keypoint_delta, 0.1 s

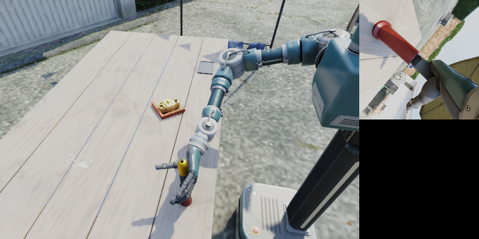R -44 627 379, -90 13 -41, 43 22 -88, 96, tips 15 -12 123, 21 105 125, 4 106 125, -12 107 122, -28 105 102. Base. Camera 1538, 0 69 73, 100 1 0

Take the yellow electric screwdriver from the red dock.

R502500501500500501499500501t500501500i500502500m500500500r499500500l500500500 B500500500
